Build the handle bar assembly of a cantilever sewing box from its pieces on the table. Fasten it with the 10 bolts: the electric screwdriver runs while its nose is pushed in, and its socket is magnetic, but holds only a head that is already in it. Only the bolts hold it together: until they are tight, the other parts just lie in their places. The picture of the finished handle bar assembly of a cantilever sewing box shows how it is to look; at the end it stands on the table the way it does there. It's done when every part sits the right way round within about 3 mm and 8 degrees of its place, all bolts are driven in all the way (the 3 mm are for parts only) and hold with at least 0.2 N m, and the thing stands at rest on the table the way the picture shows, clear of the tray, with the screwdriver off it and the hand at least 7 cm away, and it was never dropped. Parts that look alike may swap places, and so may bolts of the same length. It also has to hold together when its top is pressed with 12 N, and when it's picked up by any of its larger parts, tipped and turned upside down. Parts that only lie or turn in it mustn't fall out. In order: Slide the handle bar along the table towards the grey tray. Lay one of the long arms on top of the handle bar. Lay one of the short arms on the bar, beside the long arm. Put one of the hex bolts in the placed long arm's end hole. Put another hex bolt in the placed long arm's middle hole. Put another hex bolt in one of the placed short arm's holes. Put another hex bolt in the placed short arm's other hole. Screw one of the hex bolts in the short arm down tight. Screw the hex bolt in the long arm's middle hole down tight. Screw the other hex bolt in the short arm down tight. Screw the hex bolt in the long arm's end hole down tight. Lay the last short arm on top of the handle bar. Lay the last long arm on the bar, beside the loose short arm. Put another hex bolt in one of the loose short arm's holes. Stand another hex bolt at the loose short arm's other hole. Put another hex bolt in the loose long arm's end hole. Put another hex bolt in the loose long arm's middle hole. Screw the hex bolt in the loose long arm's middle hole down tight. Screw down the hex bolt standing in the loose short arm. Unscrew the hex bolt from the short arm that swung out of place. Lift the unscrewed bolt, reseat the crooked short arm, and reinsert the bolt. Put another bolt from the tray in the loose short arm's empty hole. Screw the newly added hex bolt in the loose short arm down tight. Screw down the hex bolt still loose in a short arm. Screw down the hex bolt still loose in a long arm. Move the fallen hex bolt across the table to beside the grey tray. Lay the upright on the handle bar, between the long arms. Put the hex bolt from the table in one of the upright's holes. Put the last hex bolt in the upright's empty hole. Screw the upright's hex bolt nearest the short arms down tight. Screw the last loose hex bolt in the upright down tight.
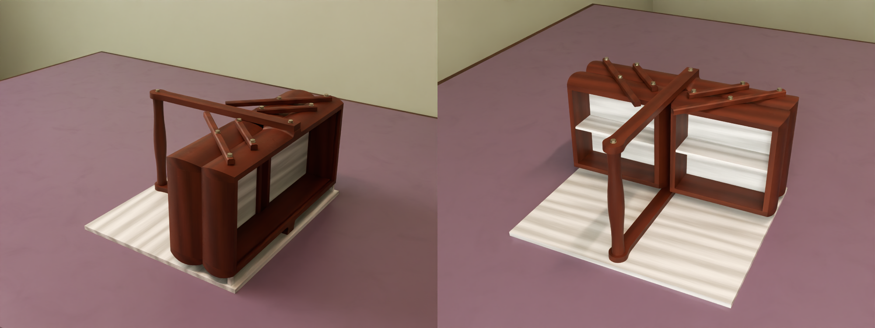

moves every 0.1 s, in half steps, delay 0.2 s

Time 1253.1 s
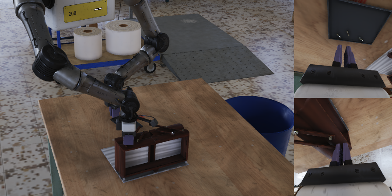C527 R490748631500600496514496401006e424655623 L468776739498600502559503419010e519701797

hold
hold
hold
hold
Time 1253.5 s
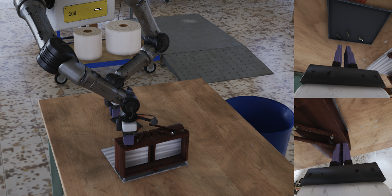C527 R490748631500600496516496401006e427650623 L469776739498600502559503419010e519701797

R500502500500504500500
R500504500500532500500
R500504497500564500500e497506500
R500504497500582500500
R498504496500586500500
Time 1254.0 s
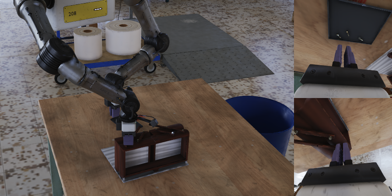C527 R490748631499600496492496400006e426651623 L469776739498600502559503419010e519701797

R495504496498586499500
R495506496498586499500e492506501
R495504496500586500500
R494504498500586500500
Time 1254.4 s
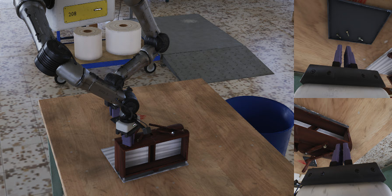C527 R488748631497600497435496424006e424652623 L469776739498600502559503419010e519701797

R493504499500586500500
R493504499500582500500e490508499
R496504499500554500500
R497504500500522500500
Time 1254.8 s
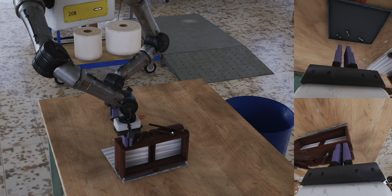C527 R487748632496600500403496477006e422654622 L469776739498600502559503419010e519701797

hold
hold
hold
R497504500500516500500
R494506500500550500500
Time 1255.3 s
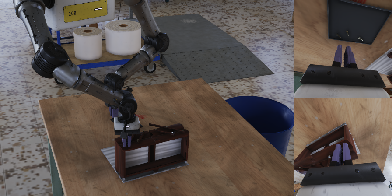C527 R487748632496600500401497486006e422654622 L469776739498600502559503419010e519701797

R494506500499576502500
R493504502500584503500e492510501
R493504502500586500500
R495504503500586500500
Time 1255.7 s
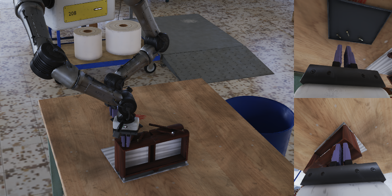C527 R487748633496600502405496532006e420656622 L469776739498600502559503419010e519701797

R495504503500586500500
R496504505500586500500e492510503
R496504505500586500500
R496504505502584501500
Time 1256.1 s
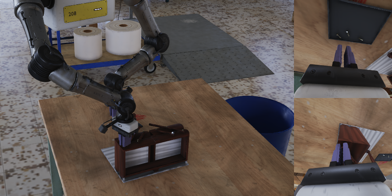C527 R487748634499600504443496582006e417658622 L469776739498600502559503419010e519701797

R497504503502570501500
R499504502500536500500
hold
R500504500500502500500
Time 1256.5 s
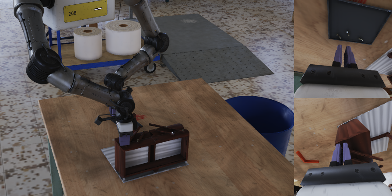C527 R488748634501600505486496599006e416661623 L469776739498600502559503419010e519701797

hold
R500504500499504502500
R499504502500530500500
R500504503500562500500e497510503
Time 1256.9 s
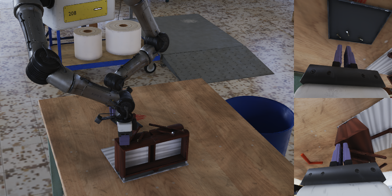C527 R488748635501600504487496599006e416661623 L469776739498600502559503419010e519701797

R500504503500580500500
R502504504500586500500
R503504503500586500500
R505504504500586500500e498516509
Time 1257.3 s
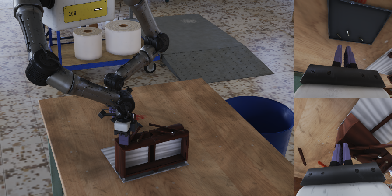C527 R489748635503600503547496588006e414663624 L469776739498600502559503419010e519701797

R506504502500586500500
R506504502500586500500
R504504501500586497500
R506504500500584497500e494518510
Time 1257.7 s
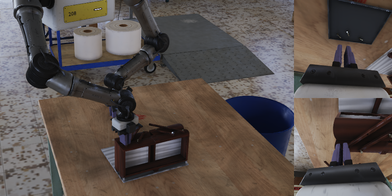C527 R490748635503600501586496551006e414667626 L469776739498600502559503419010e519701797

R504504498500558500500
hold
hold
hold
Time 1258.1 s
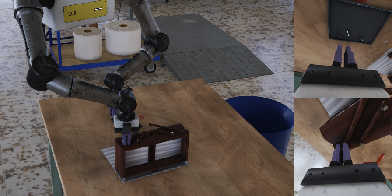C527 R490748634504600500599496512006e413669627 L469776739498600502559503419010e519701797

hold
R500504497500518500500
R503504497500550500500
R505504497500576500500
R507504495498584499500e498516511
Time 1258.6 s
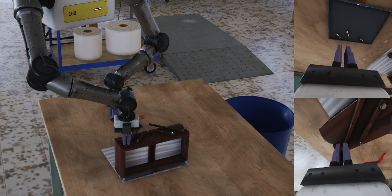C527 R490748634504600500600496495006e413671628 L469776739498600502559503419010e519701797

R505504494498586499500
R505504494498586499500
R504504493500586500500
R504502493500586500500e498516511
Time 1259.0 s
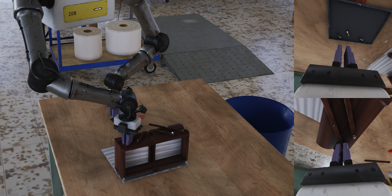C527 R491748633503600498583496444006e412675631 L469776739498600502559503419010e519701797

R502502491498578499500
R501502493498562499500
R501502493500548500500e495522517
R502502494499542502500e493546542
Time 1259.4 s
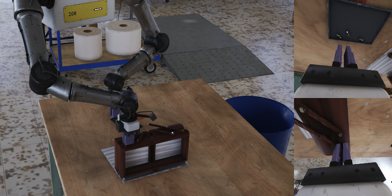C527 R490748632502600496538496407006e412678633 L469776739498600502559503419010e519701797

R500502494497536500500e491558556
R498502496498520499500
hold
hold
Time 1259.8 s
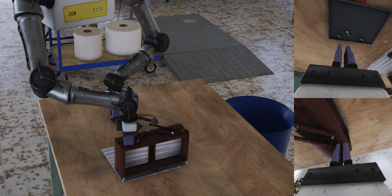C527 R490748632500600496511496401006e410686641 L469776739498600502559503419010e519701797

hold
hold
Re500508506
R500500497
R500498497e501510511
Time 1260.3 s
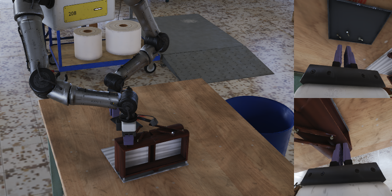C527 R490748631500600496510496401006e410687642 L469776739498600502559503419010e519701797

R500496497
R500494500e499510513
hold
hold
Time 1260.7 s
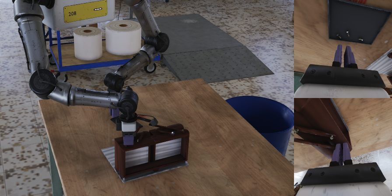C527 R490748631500600496510496401006e410689644 L469776739498600502559503419010e519701797

Re502504504
hold
hold
hold
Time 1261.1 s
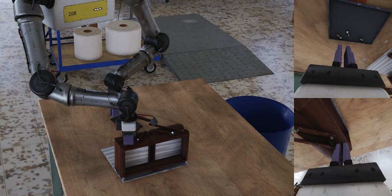C527 R490748632500600496510496401006e410690645 L469776739498600502559503419010e519701797

hold
hold
hold
hold
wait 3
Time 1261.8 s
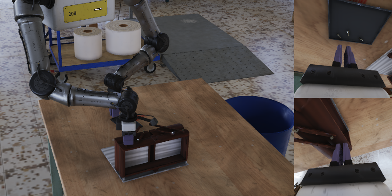C527 R490748632500600496510496401006e410690645 L469776739498600502559503419010e519701797

hold
hold
hold
hold
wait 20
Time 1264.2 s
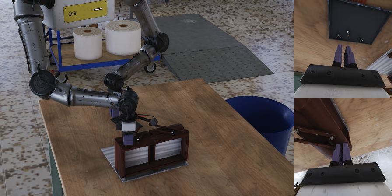C527 R490748632500600496510496401006e410690645 L469776739498600502559503419010e519701797

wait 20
R501496498500500500515
R501496498500500500509 L503502497500492500500
Re502506510 L505504497500484500500
R500498500 L510508495500470500500
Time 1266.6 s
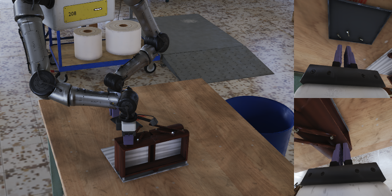C527 R490748632500600496510496401007e410690645 L469776739497600502562503422010e519701798

Re501510514 L514512493499456502500
R497504500 L515512492499450502500
R499504502e502512515 L518510495500450500500
L517510493501456498500
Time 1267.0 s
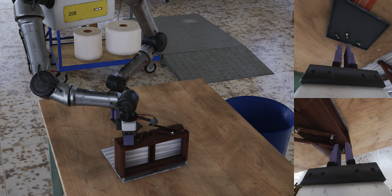C527 R490748632500600496510496401015e411692648 L472778737497600500584503445010e516701800

R499500502500498500500e502510513 L511508494501466498500
R500492500499490502500 L507504495500478500500
R499482502500480500500 L504502498500486500500
R500472500500474500500
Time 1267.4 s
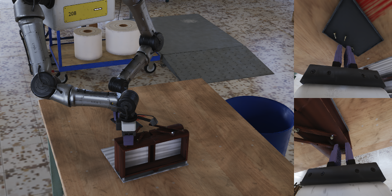C527 R490747632500600496513496401015e411694650 L475780736497600500594503465010e513702802

R498472499500472500500
R500478500500478500500
R502486501500486500500 L502500501
hold
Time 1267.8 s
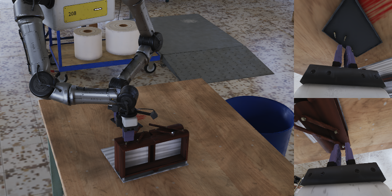C527 R490742632501600496531496405015e410692647 L475780736497600500595503467010e512702802

hold
hold
hold
R500500500
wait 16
L500500500499500502500
L500504500492502503500
L500508500483504507500
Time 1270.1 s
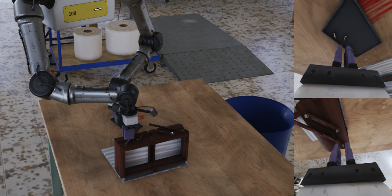C527 R490741632501600496534496406015e410691647 L475780736497600500594503467010e512702803

L499514502468506512500
L497518503459508517500
L500518506463508515500
L502516501474506512500
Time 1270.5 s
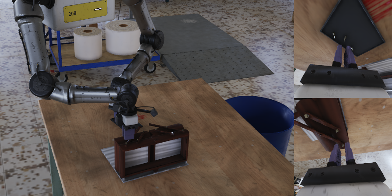C527 R490741631501600496534496406015e410691647 L475782736490598483593503464010e515698808

L501512498486502507500
L500508500
L500506500
L498504499
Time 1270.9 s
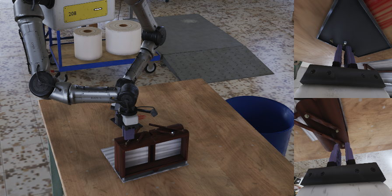C527 R490741632501600496534496406015e410691647 L475785737482593468592504460010e516697811

L500504497
L500504497498500499497
hold
hold
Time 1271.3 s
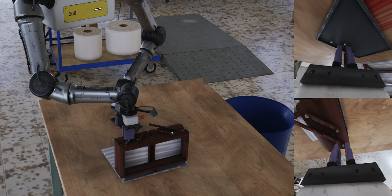C527 R490741632501600496534496406015e410691647 L475785737483593468592503460010e515697811

L500504497500500500506
hold
L501504498500500500497
hold
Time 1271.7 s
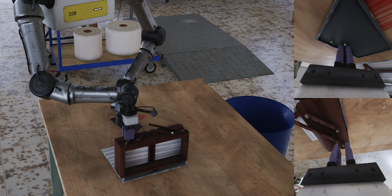C527 R490741632501600496534496406015e410691647 L475785737483593468592503460004e516697811

L501504498500500500497
hold
hold
hold
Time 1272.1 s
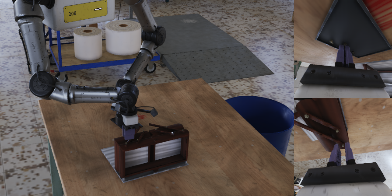C527 R490741632501600496534496406015e410691647 L475785737483593468592503460002e516697811

L497504500500500500506
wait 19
R500500500500496500505
R500500503500488500500
R500498506500478500500
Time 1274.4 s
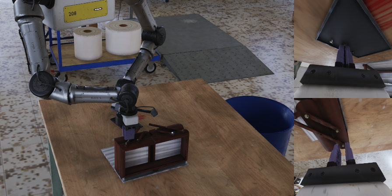C527 R491741632501600496536496407015e410691647 L475786737483593468592503460002e516697811

R502498510497460500500
R505498512497446500500
R507498517498440499500e500484482
R507496517497438497500
